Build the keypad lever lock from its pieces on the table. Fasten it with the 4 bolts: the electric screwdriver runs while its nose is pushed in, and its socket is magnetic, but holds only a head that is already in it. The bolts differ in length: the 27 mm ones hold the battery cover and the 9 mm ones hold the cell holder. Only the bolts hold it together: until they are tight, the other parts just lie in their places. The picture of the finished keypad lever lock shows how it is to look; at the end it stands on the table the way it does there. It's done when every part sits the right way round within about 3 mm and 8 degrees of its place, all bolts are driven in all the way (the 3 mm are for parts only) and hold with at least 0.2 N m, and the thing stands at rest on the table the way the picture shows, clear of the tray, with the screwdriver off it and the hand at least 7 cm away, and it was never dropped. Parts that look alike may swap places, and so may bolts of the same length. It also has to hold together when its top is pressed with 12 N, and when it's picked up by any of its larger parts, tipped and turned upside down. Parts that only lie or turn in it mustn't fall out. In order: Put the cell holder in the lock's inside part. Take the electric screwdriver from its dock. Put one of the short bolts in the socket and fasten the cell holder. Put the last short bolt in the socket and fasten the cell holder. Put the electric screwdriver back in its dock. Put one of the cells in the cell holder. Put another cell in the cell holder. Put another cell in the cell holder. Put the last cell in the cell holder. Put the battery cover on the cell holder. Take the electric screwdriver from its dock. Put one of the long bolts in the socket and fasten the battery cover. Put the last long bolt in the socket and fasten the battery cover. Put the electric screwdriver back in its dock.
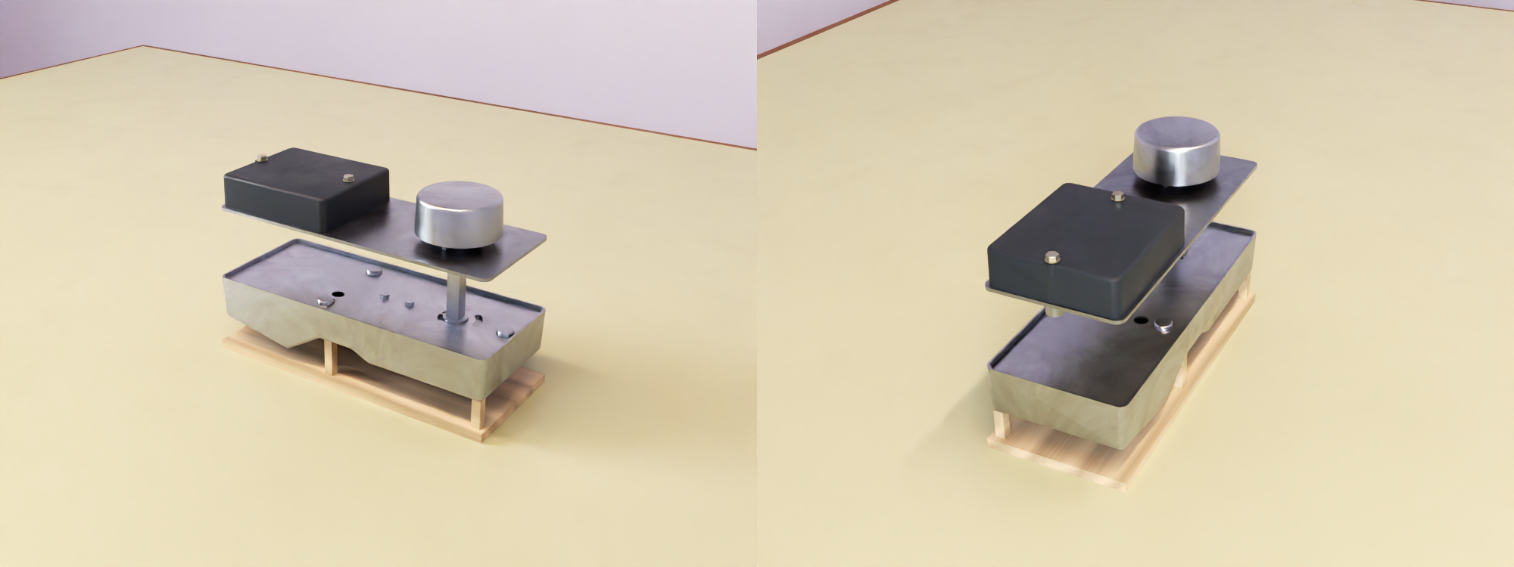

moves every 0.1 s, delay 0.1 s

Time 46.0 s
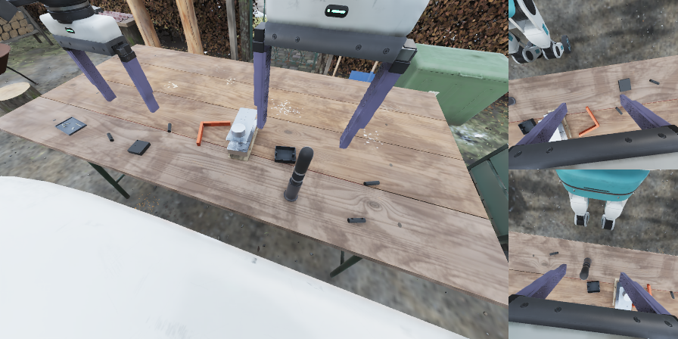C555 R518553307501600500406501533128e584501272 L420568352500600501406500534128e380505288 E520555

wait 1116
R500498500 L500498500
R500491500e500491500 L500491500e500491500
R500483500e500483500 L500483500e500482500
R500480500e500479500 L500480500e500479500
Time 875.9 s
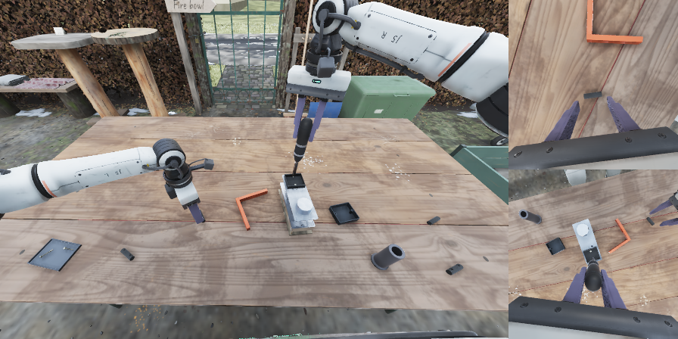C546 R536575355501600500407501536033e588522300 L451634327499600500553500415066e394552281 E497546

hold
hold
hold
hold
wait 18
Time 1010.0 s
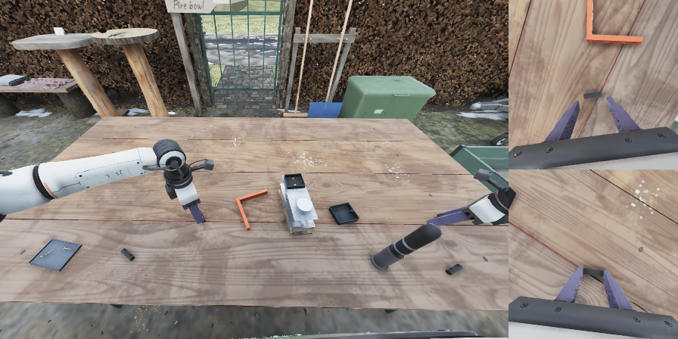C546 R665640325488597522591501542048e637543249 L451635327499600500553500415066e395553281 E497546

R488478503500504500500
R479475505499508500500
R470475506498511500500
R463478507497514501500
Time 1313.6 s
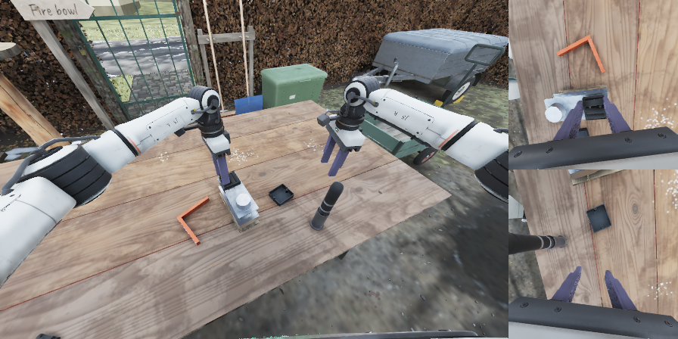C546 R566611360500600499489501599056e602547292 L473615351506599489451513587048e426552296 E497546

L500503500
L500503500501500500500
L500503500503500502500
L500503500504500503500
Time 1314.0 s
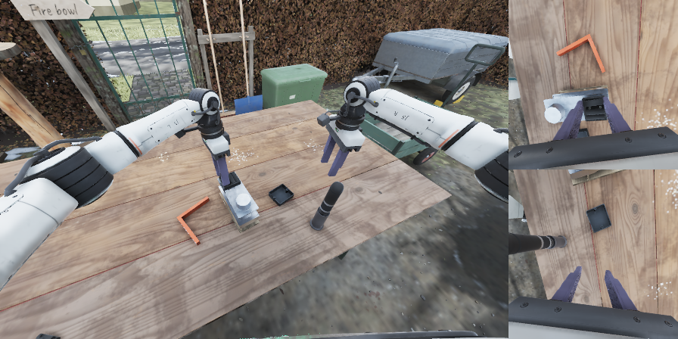C546 R566611360500600499488501599056e603547292 L473616351506599491451511587048e425553296 E497546

L500503500505500503500
L499502500506500503500
L499502500505500503500
L500503500503500502500
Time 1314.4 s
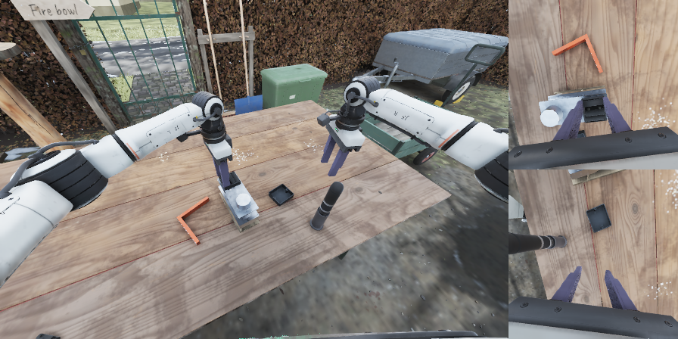C546 R566611360500600499488501599056e602547292 L473617351501600499451501587048e422554295 E497546

L500504500
L500505500
L500504499
L500503500
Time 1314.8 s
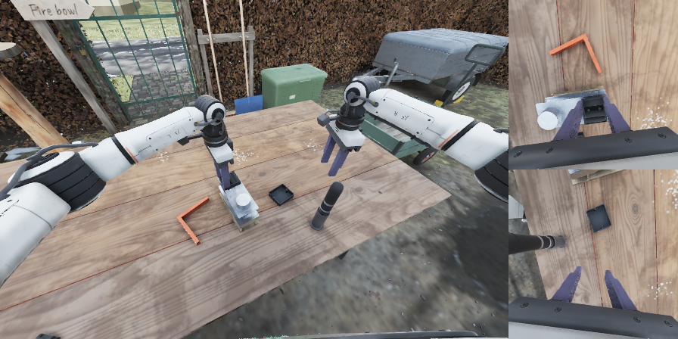C546 R566611360500600499488501599056e602547292 L473618351500600500451500587048e422555295 E497546

L500504500500500500500
hold
L500500500
hold
hold
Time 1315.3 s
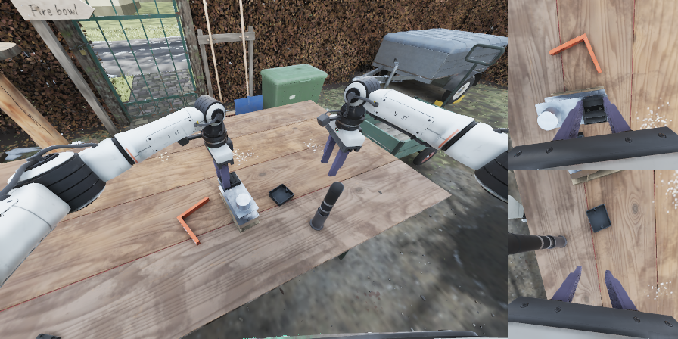C546 R566611360500600499488501599056e602547292 L473618351500600500451500587048e422555295 E497546

hold
hold
hold
hold
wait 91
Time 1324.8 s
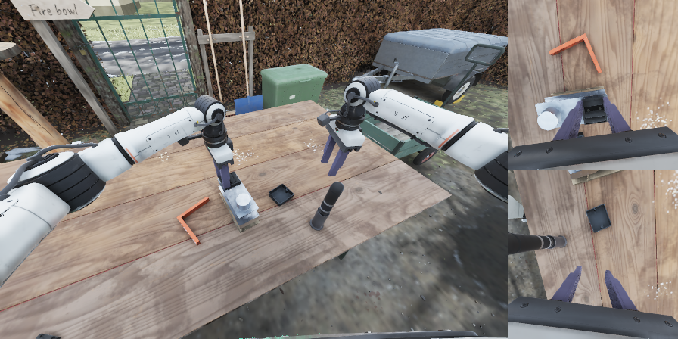C546 R566611360500600499488501599056e602547292 L473618351500600500451500587048e422555295 E497546

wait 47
L500501500500500500514
L500500500500500500508
hold
hold
hold
hold
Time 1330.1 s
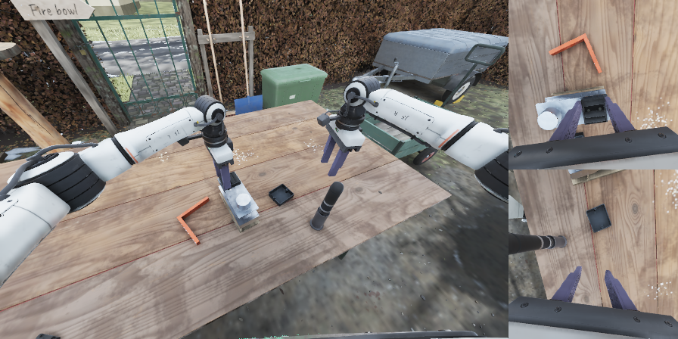C546 R566611360500600499489501599056e602547292 L473618351500600500451500587056e422555295 E497546

hold
hold
hold
hold
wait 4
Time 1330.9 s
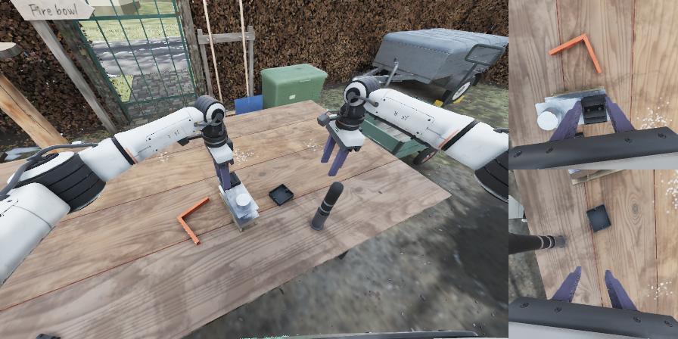C546 R566611360500600499489501599056e602547292 L473618351500600500451500587056e422555295 E497546

hold
hold
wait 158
E508500
E527502
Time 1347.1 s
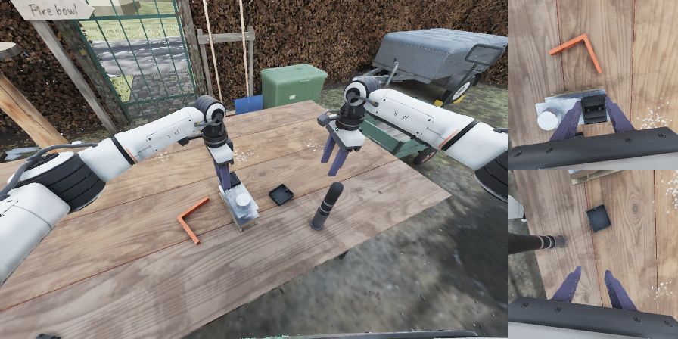C546 R566611360500600499488501599056e602547292 L473618351500600500451500587056e422555295 E497546

E546504
E548504
E533503
hold
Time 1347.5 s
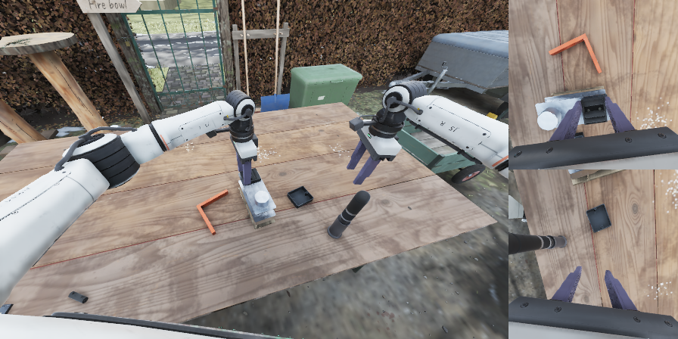C547 R585612349500600499504501600056e611548277 L492619354500600500465500594056e433555307 E508547

hold
hold
hold
hold
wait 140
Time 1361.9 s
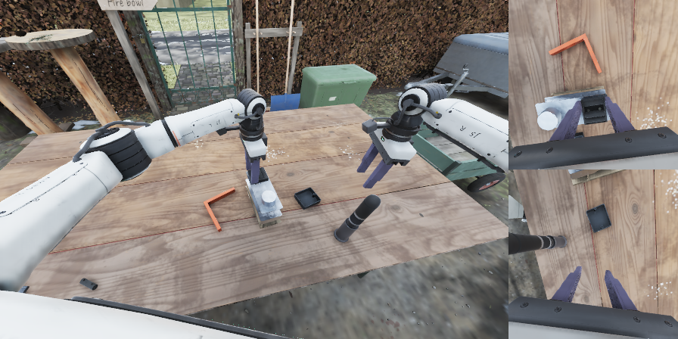C548 R592612344500600499510501600056e613548270 L499619355500600500471500596056e437555311 E509547

hold
hold
hold
hold
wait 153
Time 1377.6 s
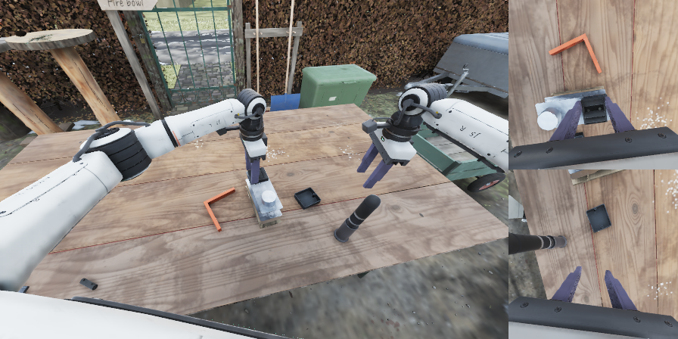C548 R592612344500600499510501600056e613548270 L499619355500600500471500596056e437555311 E509547

hold
hold
hold
hold
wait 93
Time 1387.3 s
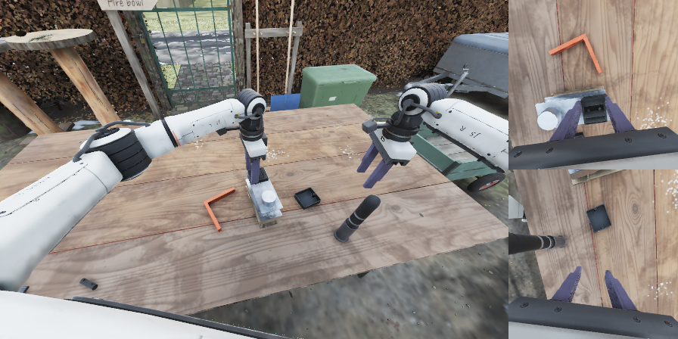C548 R592612344500600499510501600056e613548270 L499619355500600500471500596056e437555311 E509547

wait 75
L500499500
L500496500
L499491500
L497487501
L491484500500503500500
